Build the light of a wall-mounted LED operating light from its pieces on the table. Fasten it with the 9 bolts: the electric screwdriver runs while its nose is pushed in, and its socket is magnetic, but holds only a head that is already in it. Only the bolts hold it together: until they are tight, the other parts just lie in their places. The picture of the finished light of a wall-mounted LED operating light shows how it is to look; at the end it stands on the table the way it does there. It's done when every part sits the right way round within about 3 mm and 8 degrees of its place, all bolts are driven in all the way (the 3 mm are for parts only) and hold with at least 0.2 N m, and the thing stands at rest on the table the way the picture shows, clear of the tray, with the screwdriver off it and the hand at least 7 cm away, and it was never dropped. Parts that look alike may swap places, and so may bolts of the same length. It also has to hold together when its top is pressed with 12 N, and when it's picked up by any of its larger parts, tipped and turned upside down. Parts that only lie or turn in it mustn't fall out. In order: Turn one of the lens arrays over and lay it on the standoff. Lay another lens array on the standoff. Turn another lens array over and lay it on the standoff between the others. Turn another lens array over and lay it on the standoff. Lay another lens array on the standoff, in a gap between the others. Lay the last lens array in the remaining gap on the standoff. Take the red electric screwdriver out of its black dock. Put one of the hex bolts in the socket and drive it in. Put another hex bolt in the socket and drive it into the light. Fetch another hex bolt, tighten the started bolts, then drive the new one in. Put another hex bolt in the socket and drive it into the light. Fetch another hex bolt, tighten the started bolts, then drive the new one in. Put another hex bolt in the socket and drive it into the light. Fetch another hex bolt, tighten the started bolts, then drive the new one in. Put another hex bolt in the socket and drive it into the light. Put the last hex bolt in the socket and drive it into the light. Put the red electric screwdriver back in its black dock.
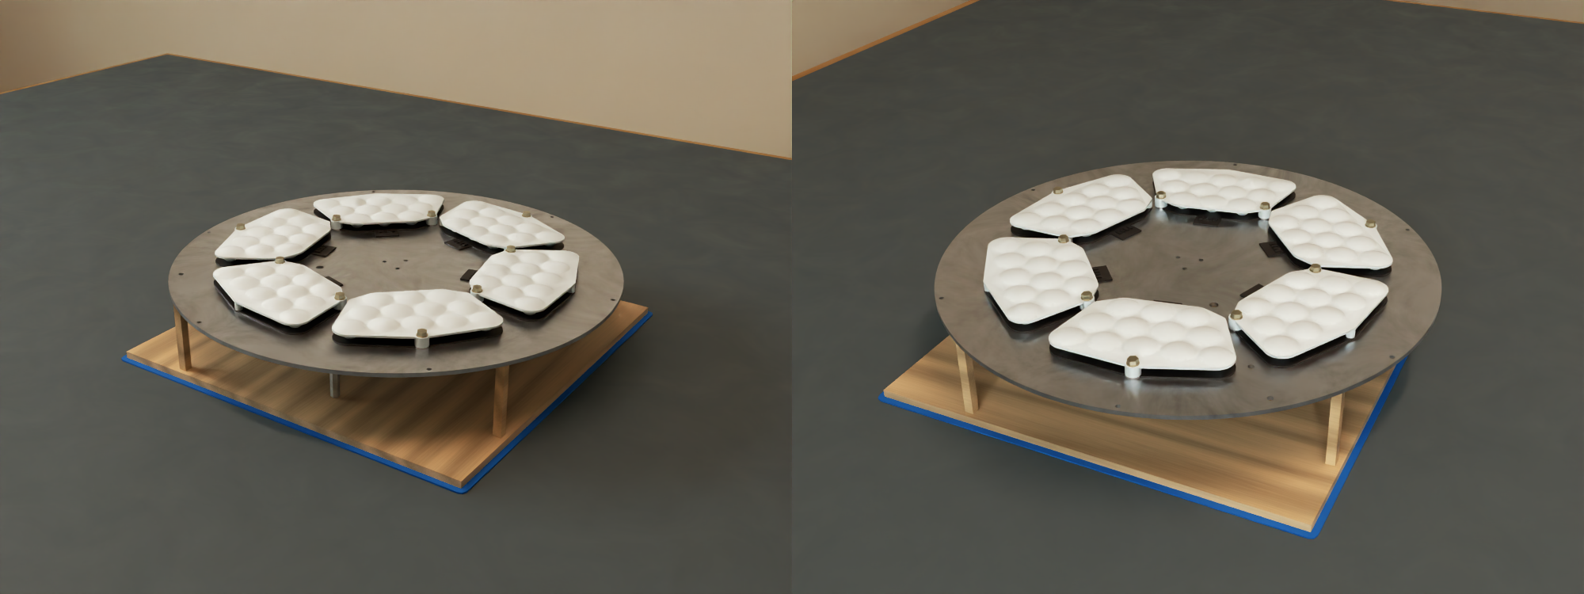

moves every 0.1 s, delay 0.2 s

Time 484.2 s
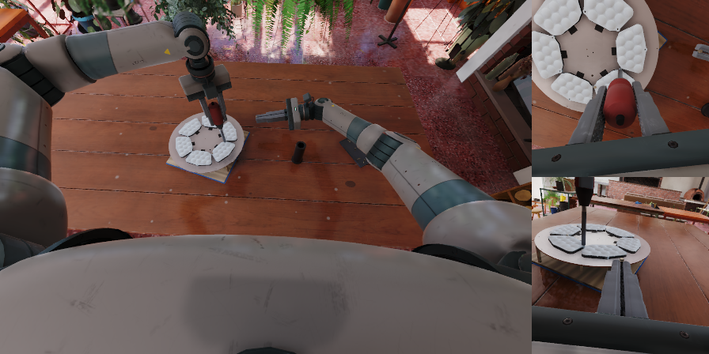C564 R489649392401516495495500600002e585606321 L458626368500600499589500545037e381558331

L503479500
L510471505
L518470511
L530473521
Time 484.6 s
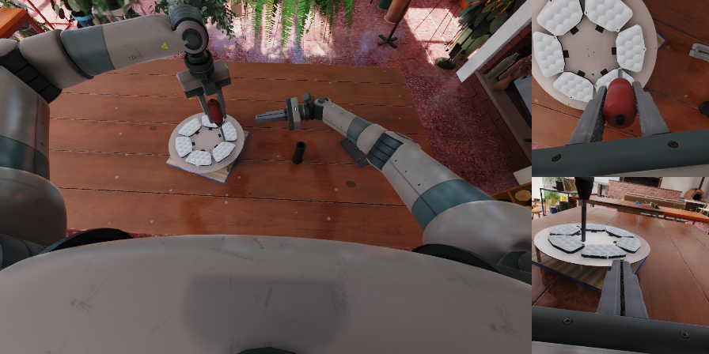C564 R489649391401516495495500600002e585606321 L458622368500600499589500545037e381556331

L539477529
L546481533
L548482534
L547485533
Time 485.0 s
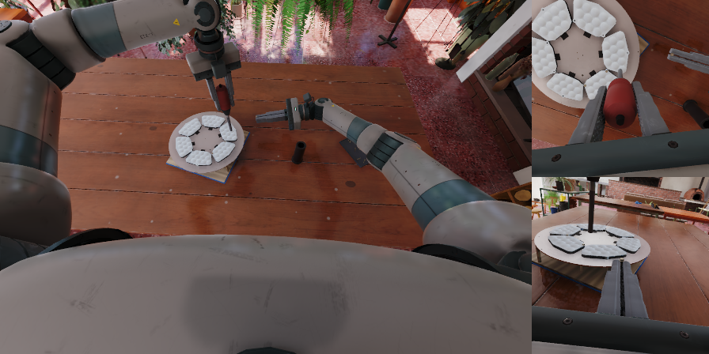C564 R489649391401516495495500600002e585606321 L466614374500600499589501545037e390552337

L544488531
L536494526
L527499519
L516504511
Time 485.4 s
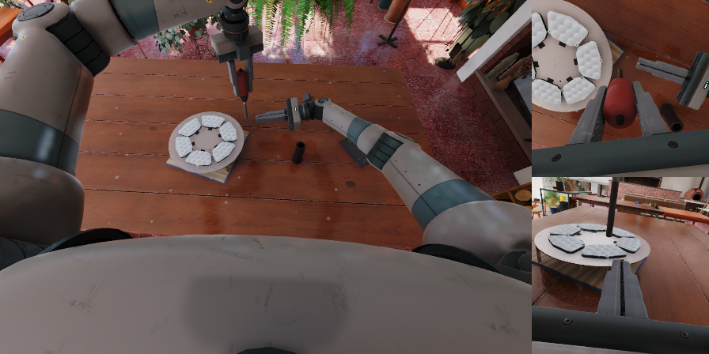C564 R489649391401516495495500600002e585606321 L480610385500600498589501545037e407549344

L507505505
hold
L500501499
hold
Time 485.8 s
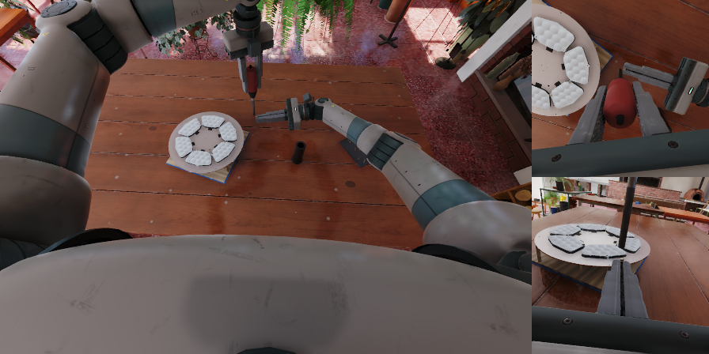C564 R489649391401516495495500600002e585606321 L488611390500600499589501545037e415549346

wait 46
L500498499
L501500500
L503502500
L505504501
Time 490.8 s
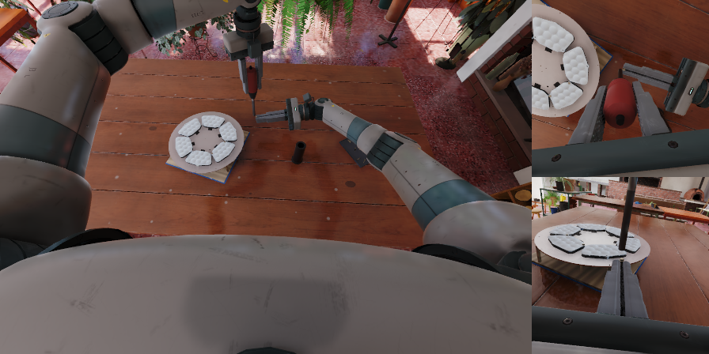C564 R489649391401516495495500600002e585606321 L488612390500600499589500545037e415549346

L505505501
L504504500
R500498498 L502503499
hold
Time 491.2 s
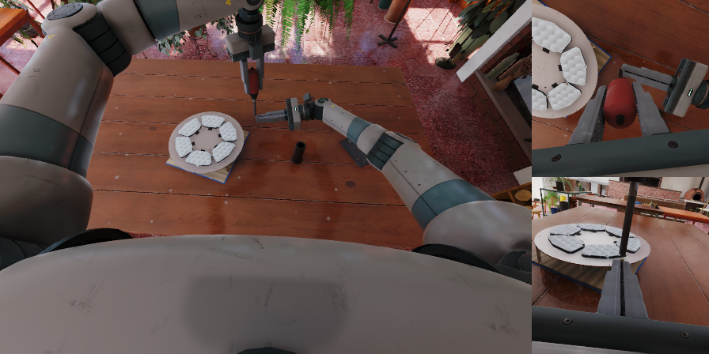C564 R489649391401516495495500600002e585606321 L489613391500600499589501545037e416550347

L500500499
L500500499
hold
hold
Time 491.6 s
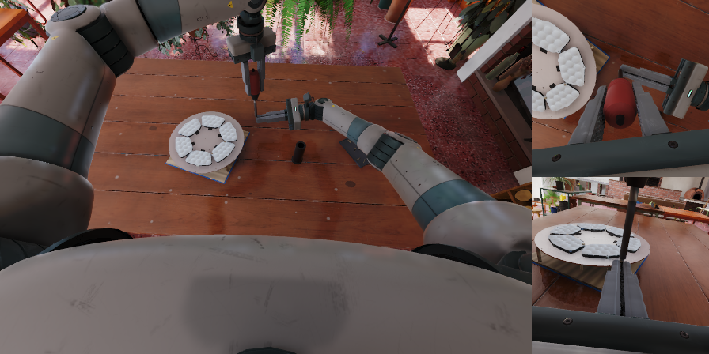C564 R489649391401516495495500600002e585606321 L489614391500600499589500545037e417551347

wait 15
L500499498
L501499497
hold
L502500498
L501501498
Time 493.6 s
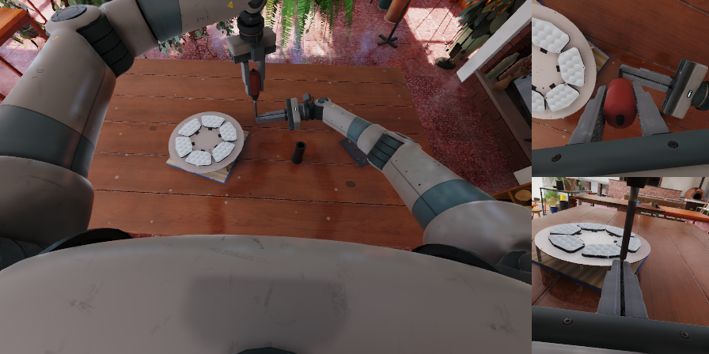C564 R489649391401516495495500600002e585606321 L489614391500600500589501545037e417551347

L501502499
L500504499
L499504499
hold
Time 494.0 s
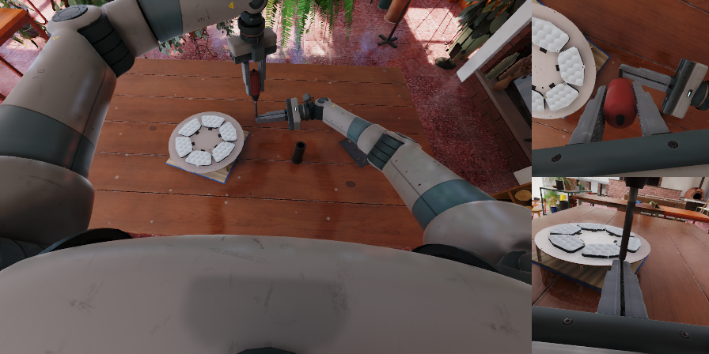C564 R489649391401516495495500600002e585606321 L490614391499600500589501545037e417551347

hold
hold
hold
L500498498
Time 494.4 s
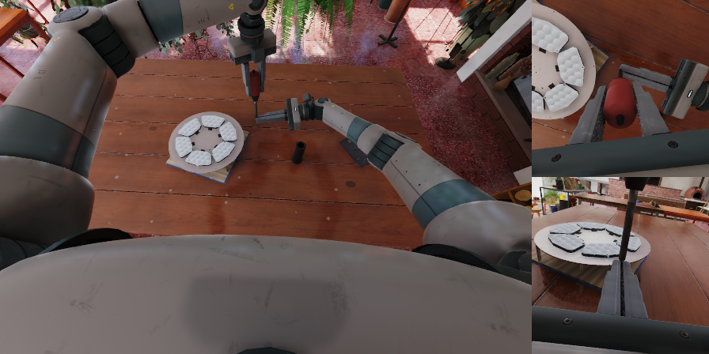C564 R489649391402517495495500600002e585606321 L490615391500600499589501545037e417551347

L500497498
L500496498
hold
hold
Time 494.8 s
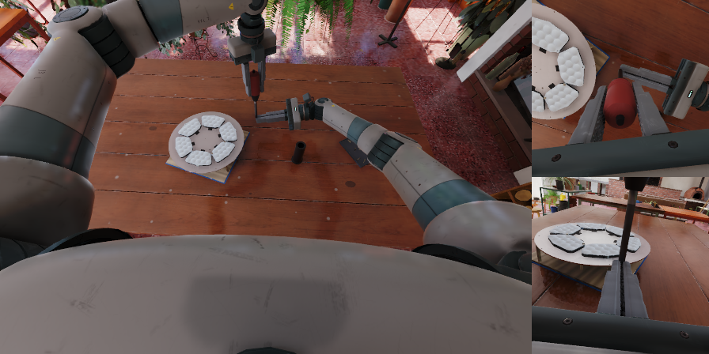C564 R489649391401516495495500600002e585606321 L490615391499600500589501545037e417551347

hold
hold
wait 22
R500499499500500500514
R500499499500500500508
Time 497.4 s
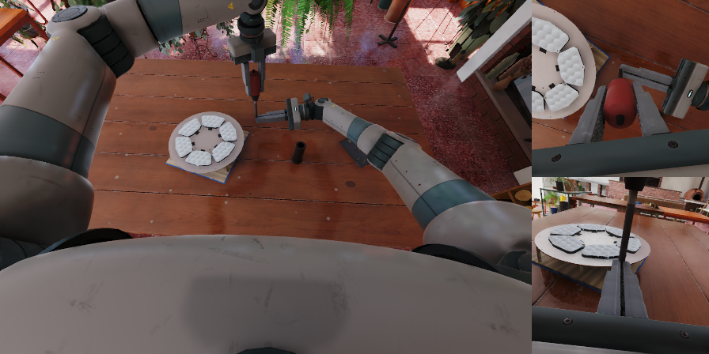C564 R489649391401516495495500600002e585606321 L490615391500600500589500545037e417551347

hold
hold
hold
hold
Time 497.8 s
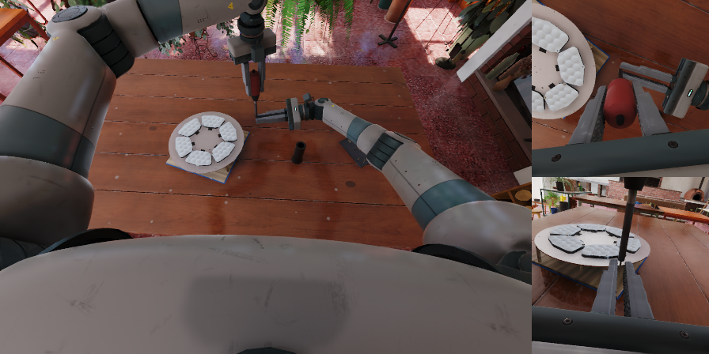C564 R489649391401516495495500600010e585606321 L490615391500600499589500545037e417551347

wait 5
R502499498 L500495499
R507499498502500499500 L499492499
R516500497506500497500 L495488498
R526500497512499493500 L488486498
R537503496521498489500 L477488497
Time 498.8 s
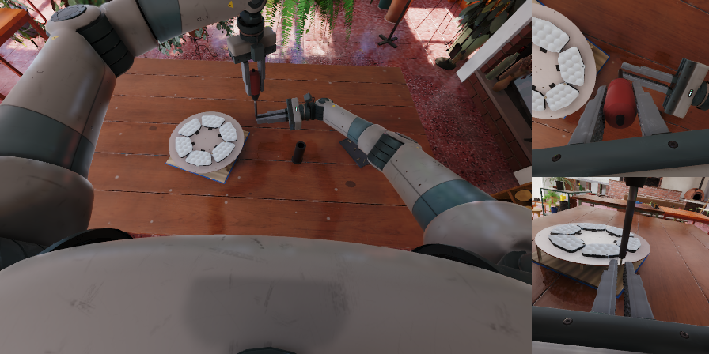C564 R490649391401516495495500600010e586606320 L490614391500600499589500545037e417551347

R545504495528497485500e547483491 L465492497
R550506495533496482500 L452498496
R553506495535494480500 L442502497
R554507494535492479500 L437506497
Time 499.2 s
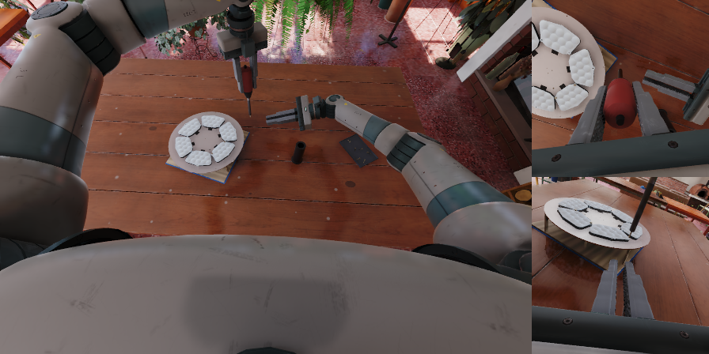C564 R502651390404529499492477597010e597603318 L482611390500600500589500545037e411549345

R556507495535489478500 L436507498
R557508495534487477500 L439509498
R559507496533485476500 L444510498
R559507495531484475500e534470490 L456512498
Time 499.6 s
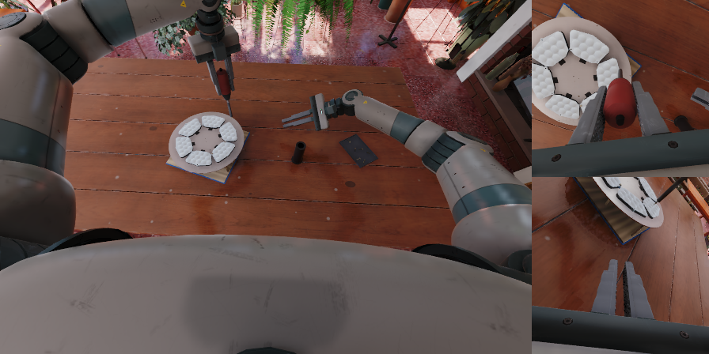C564 R520654389414550507474445579010e615596313 L462613390500600500589500545037e396550340

R559507494530483475500 L469512498
R558506494528481474500 L483511498
R559506493526479473500 L493508499
R559505494525478473500
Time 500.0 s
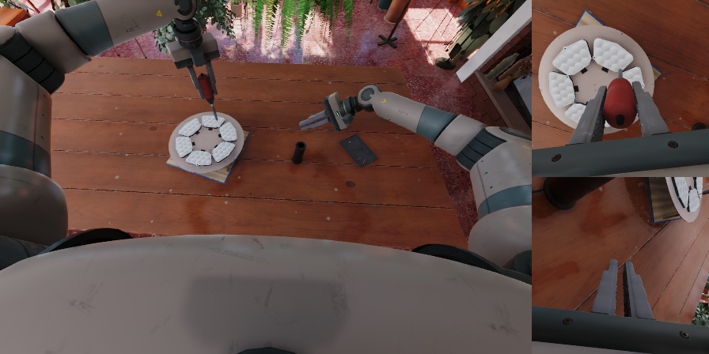C564 R539656388429569514445433549010e628586308 L448618390500600500589500545037e385552334

R559505494523477472500 L500501499
R559505494521475472500
R558505494519474471500e515477493
R558504494517474470500
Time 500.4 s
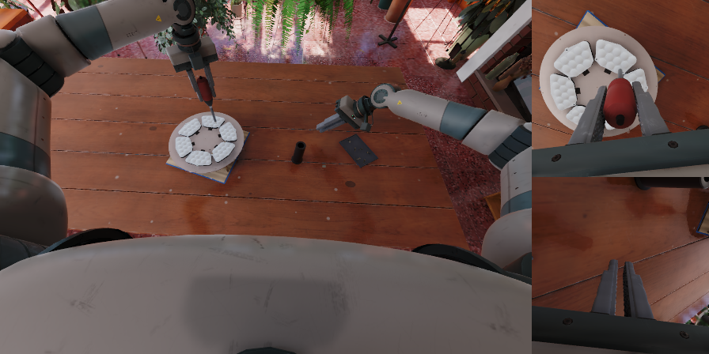C564 R558659386448583520418445514010e636578304 L447620390500600499589500545037e383554333

R557504494515474470500
R554505494512474472500
R549508494509477475500
R538512495506482480500
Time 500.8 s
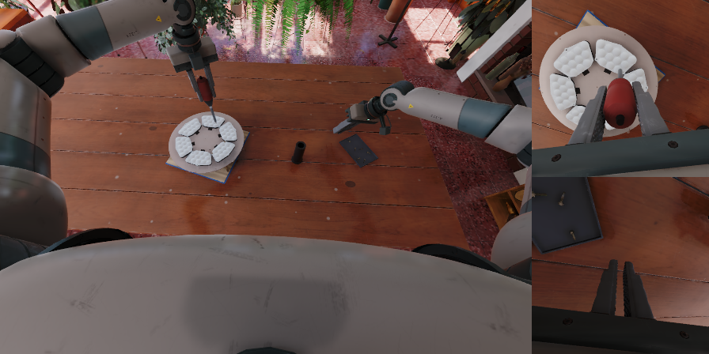C564 R577660385470592525406475479010e642570301 L447620390500600499589500545037e383554333

R527513497504487485500
R514513498
R506510498
R502506498
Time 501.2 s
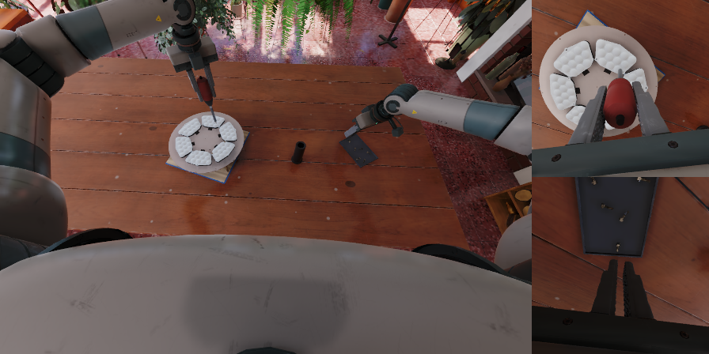C564 R590664384485595528409498458010e644568299 L447620390500600500589500545037e383554333

hold
hold
hold
hold
hold
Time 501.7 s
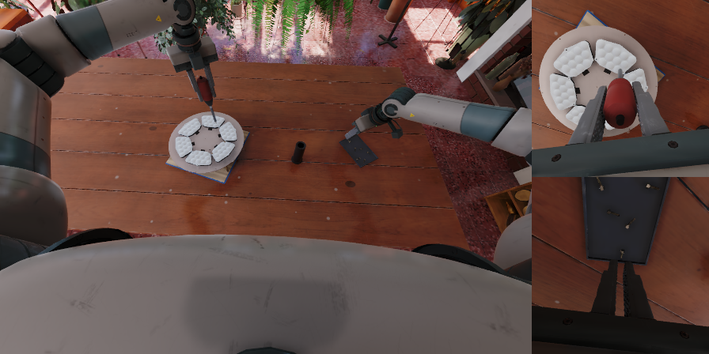C564 R591667383487595528410500457010e643569299 L447620390500600500589500545037e383554333

hold
hold
hold
hold
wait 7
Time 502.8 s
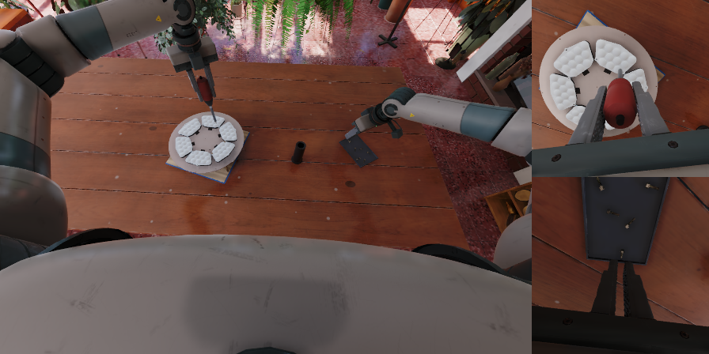C564 R591667383486595528410500457010e643569299 L447620390500600500589500545037e383554333

hold
hold
hold
hold
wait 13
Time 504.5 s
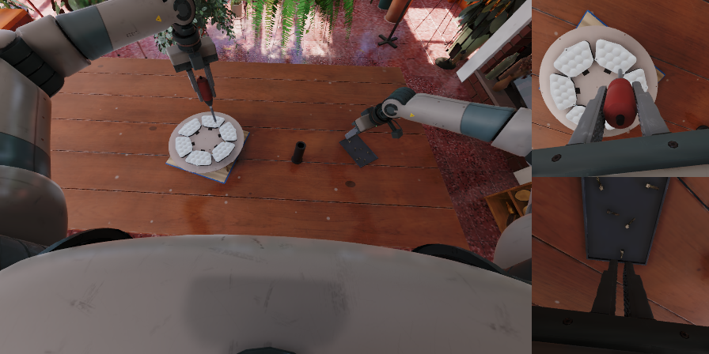C564 R591667383486595528410500457010e643569299 L447620390500600500589500545037e383554333

hold
hold
hold
hold
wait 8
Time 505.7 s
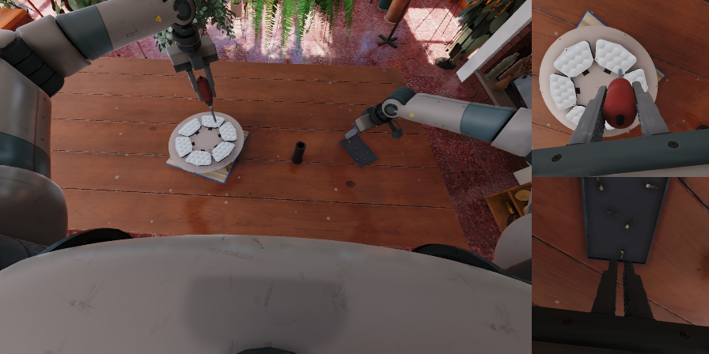C564 R591667383486595528410500457010e643569299 L447620390500600500589500545037e383554333

hold
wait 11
R499500499 L500498499
R500501499 L502499498
R500504499501501500500 L504500497
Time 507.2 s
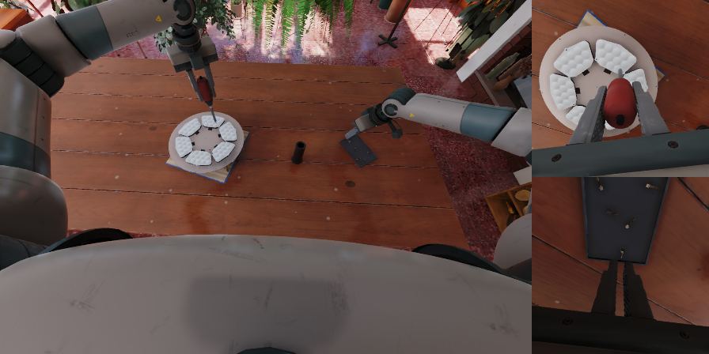C564 R591667383486595528410500457010e643569299 L447620390500600500589500545037e383554333

R501506499501502500500 L506502495
R500507498 L506502494
R501506499 L504502495
R500505499 L502502496
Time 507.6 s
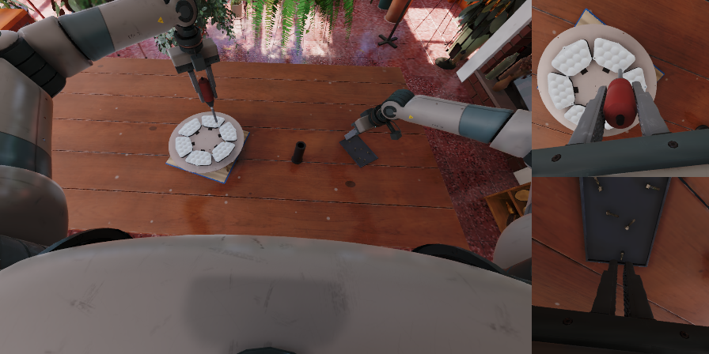C564 R591668384487595528409500458010e643570299 L448621389500600500589500545037e384554333

R500503499 L501502498
hold
R500500499 L500500499
hold
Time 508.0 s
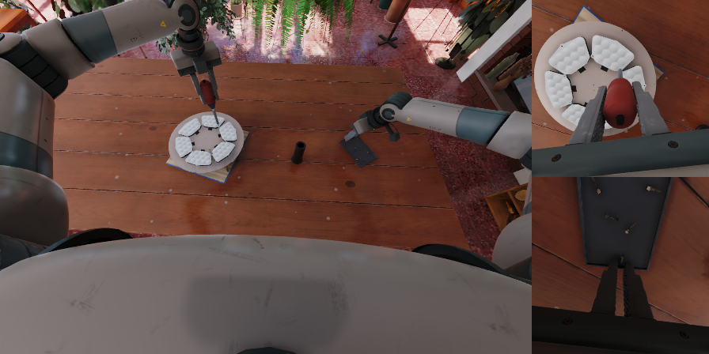C564 R591670383487595528409500459010e643571299 L449622388500600500589500545037e384555333

R500499499500500499497
hold
hold
hold
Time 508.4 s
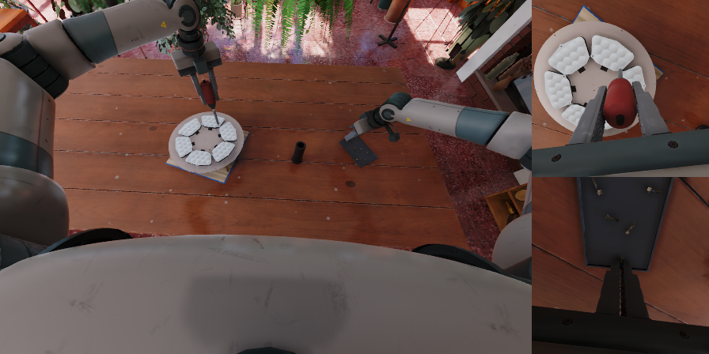C564 R591670384487595528409500459003e643571299 L449622389500600500589501545037e384555334

hold
hold
R500499498
R500499497499500500500
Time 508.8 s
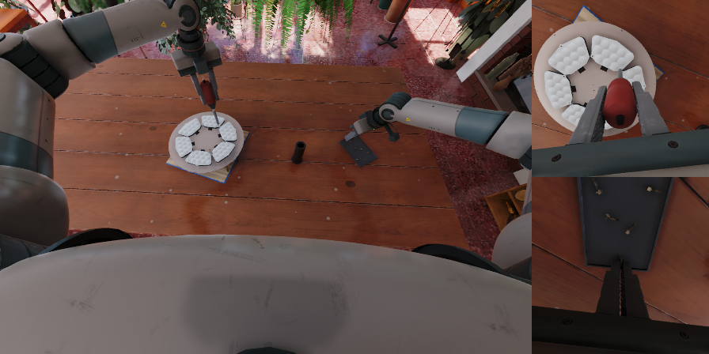C564 R591670384488595528409501459003e643571299 L449622389500600500589500545037e384555334

R502499495497500499500
R503499493494500497500
R503500492490500495500
R502501493485500493500
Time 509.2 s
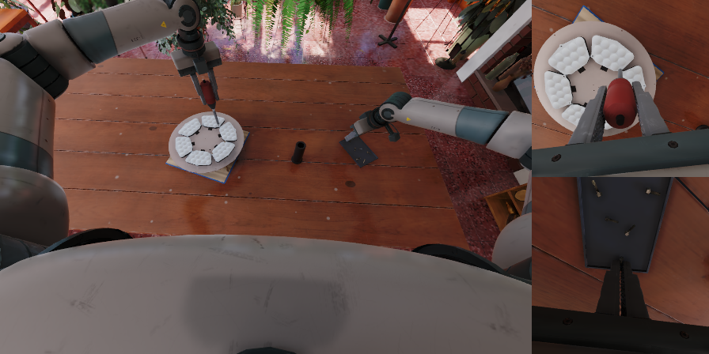C564 R591670383488596527409500459003e643571299 L449622389500600500589500545037e384555334

R501501494482500492500
R500500496482500492500
R500501497485500493500
hold
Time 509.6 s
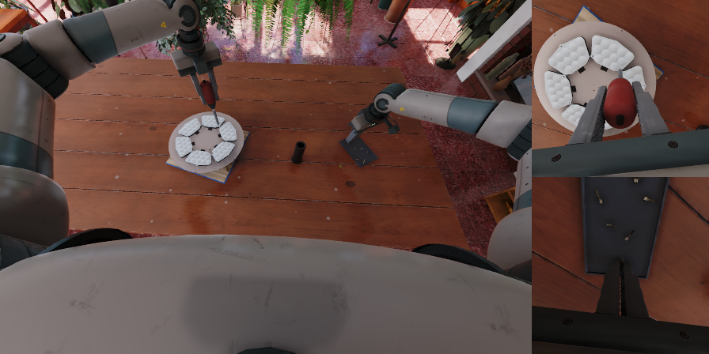C564 R592671381495599511409500459003e638570305 L449622389500600500589500545037e384555334

R500500498
R500500498
hold
R500499499500500500495
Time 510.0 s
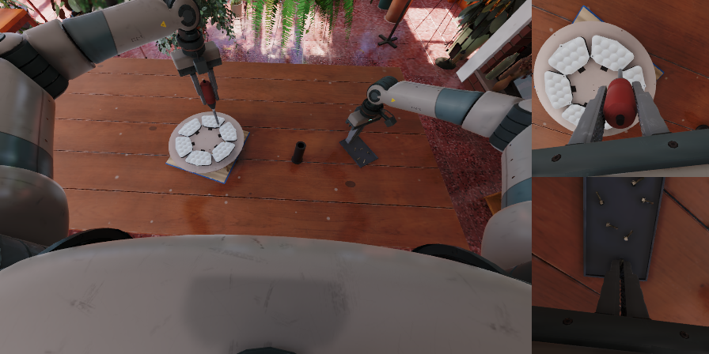C564 R593672380500600501409500458003e632570312 L449622388500600499589500545037e384555333

hold
hold
hold
hold
hold
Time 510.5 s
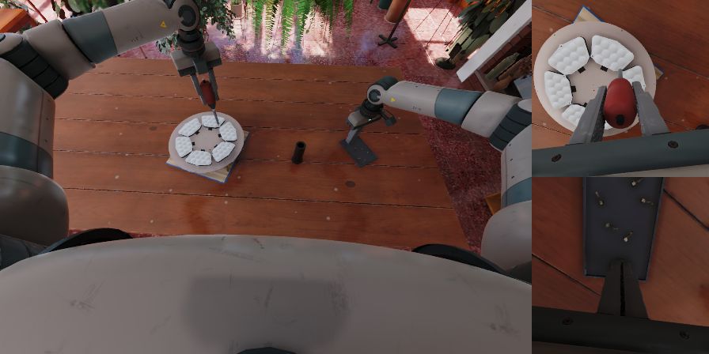C564 R593672380500600500409500458002e632570312 L449622388500600500589500545037e384555333

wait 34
L500499498
L501498498
hold
L500497498
L500497499500500499500
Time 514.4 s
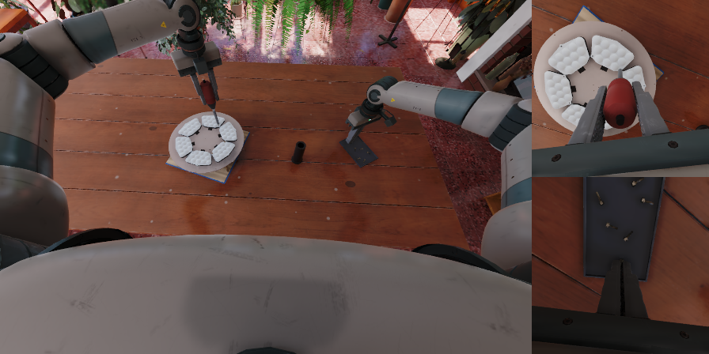C564 R593672380500600500409500458002e632570312 L449622388500600500589500545037e384555333

L500498499
L500499499
L500500499
L500500499
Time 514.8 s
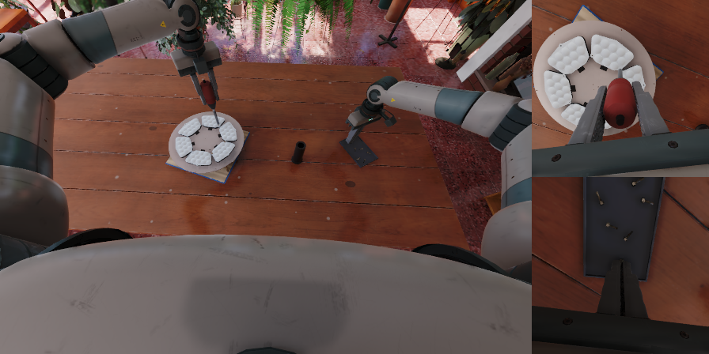C564 R593672380500600500409500458002e632570312 L449622388500600499589500545037e384555333

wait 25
L499500499
L498499499
L498498499
hold
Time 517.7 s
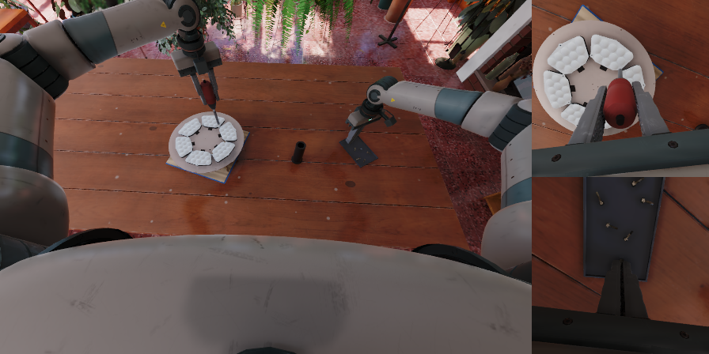C564 R592672380500600500409500458002e632570312 L449622388500600499589500545037e384555334

hold
L500498499
hold
L500498499
L500499500
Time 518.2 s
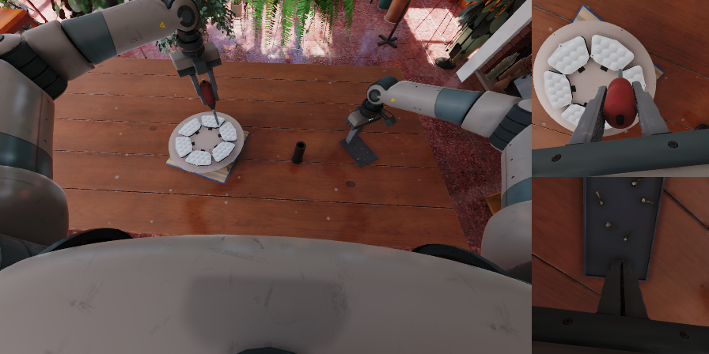C564 R593672380500600500409500458002e632570312 L449622388500600499589500545037e384555333

hold
L500500499
hold
hold
hold
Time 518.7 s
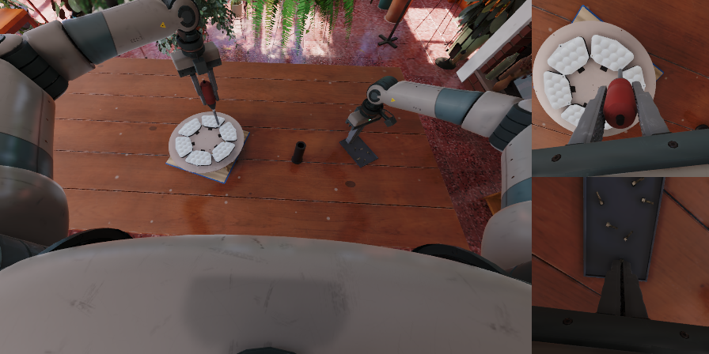C564 R593672380500600500409500458002e632570312 L449622388500600499589500545037e384555333

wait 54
L500498498
L500499498
hold
L500500498
L500501498
L500501498
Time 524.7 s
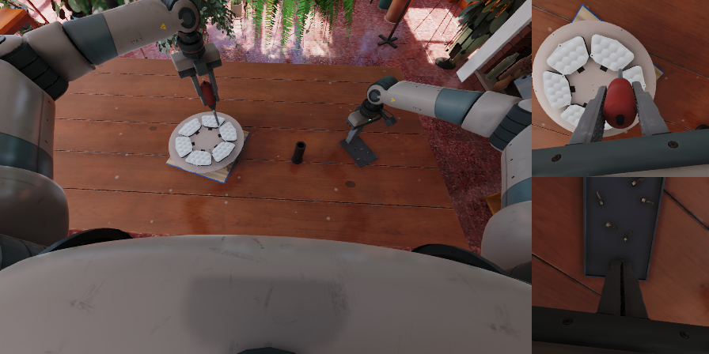C564 R593672380500600500409500458002e632570312 L449623388500600500589500545037e384556333

L500501499
hold
hold
hold
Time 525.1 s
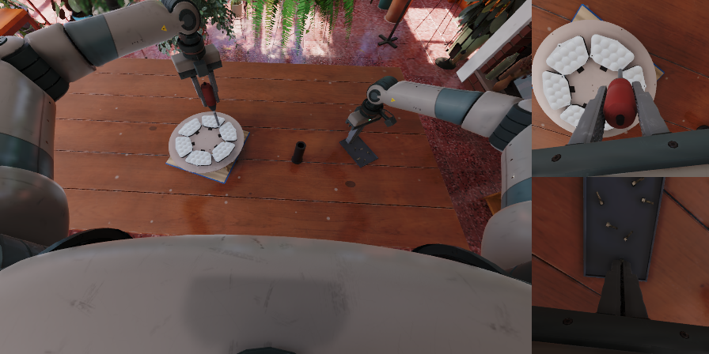C564 R593672380500600500409500458002e632570312 L449624388500600500589500545037e384556333

L500498498500500500500
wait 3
L500498499
hold
hold
